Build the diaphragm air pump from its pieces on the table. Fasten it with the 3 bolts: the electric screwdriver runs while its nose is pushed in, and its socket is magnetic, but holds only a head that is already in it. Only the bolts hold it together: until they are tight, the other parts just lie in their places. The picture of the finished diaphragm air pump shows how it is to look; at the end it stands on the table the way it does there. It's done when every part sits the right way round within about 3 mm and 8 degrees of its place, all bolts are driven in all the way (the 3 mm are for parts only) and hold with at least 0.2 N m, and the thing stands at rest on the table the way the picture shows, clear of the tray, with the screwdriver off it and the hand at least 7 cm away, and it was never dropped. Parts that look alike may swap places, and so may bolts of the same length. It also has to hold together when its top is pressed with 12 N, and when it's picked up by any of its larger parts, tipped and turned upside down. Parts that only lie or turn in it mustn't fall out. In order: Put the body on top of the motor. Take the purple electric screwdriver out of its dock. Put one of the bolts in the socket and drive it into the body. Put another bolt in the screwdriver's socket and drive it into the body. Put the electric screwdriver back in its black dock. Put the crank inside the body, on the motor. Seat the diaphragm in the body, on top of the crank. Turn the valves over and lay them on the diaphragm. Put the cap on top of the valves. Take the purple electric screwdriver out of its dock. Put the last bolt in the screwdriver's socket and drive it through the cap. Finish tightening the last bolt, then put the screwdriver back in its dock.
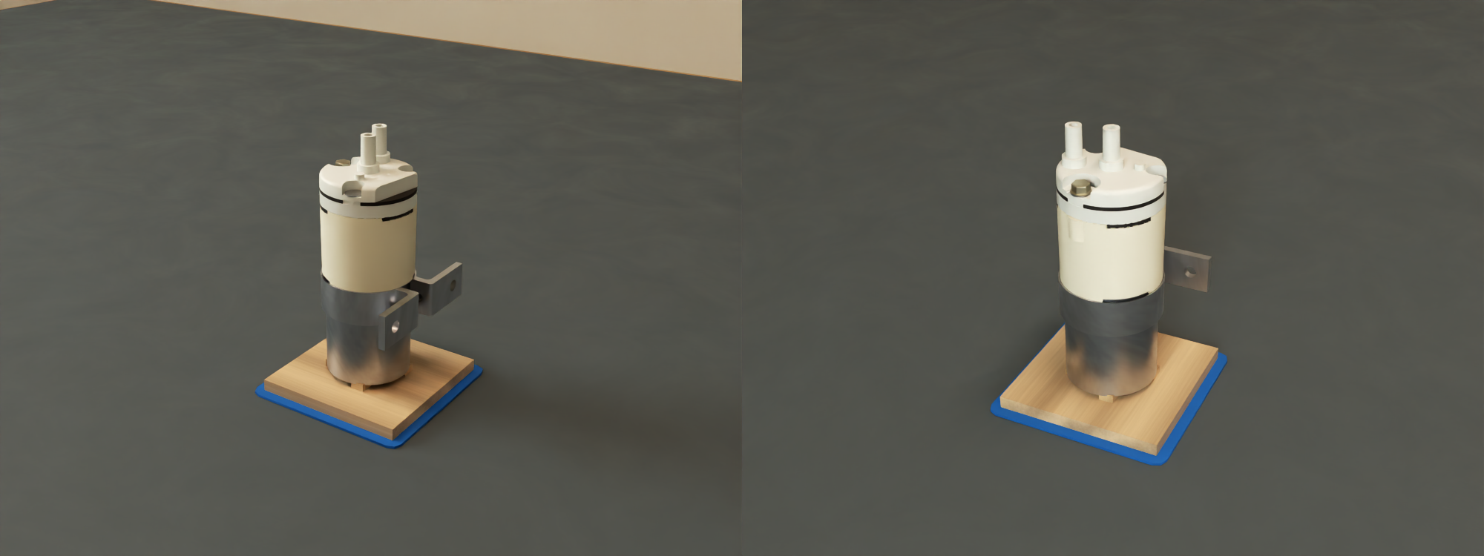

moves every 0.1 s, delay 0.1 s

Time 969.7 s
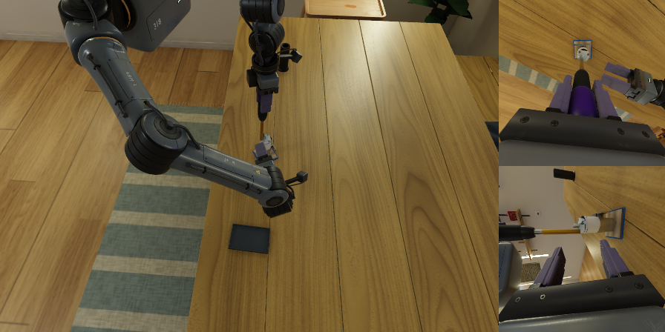C554 R510703406489531594530592473060e454624353 L510671424500600499522499402034e529592494

L500497500
L500500500
L500507500
L500504500
L500497500
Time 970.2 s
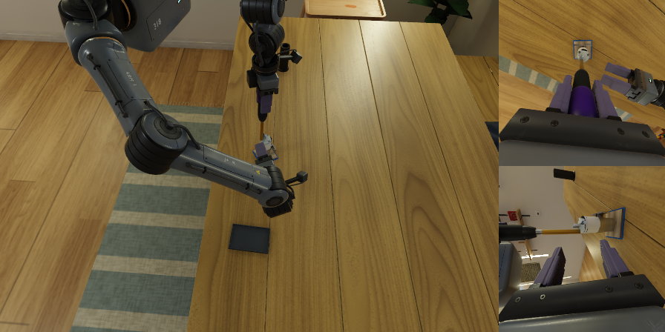C554 R510703406489531594530592473060e454624353 L510671424500600499522499403034e529592493

L500496501
hold
L500499500
hold
Le498495499
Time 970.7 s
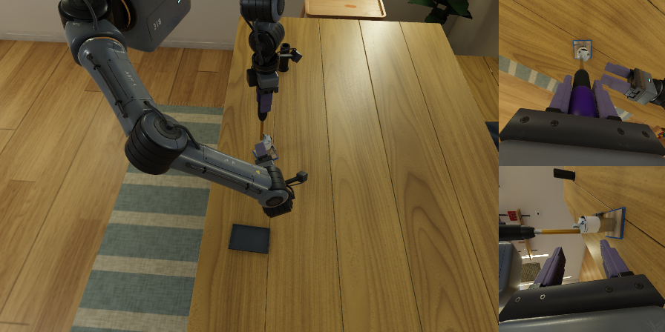C554 R510703406489531595530592473060e454624353 L510670425500600499522499402034e529591494

R500497500 L500495500
R500489500e499490499 L500488500e499488500
R500482500e501481501 L501480500e500480500
R501481500e501480502 L501479499e500479500
R500487500 L500485500
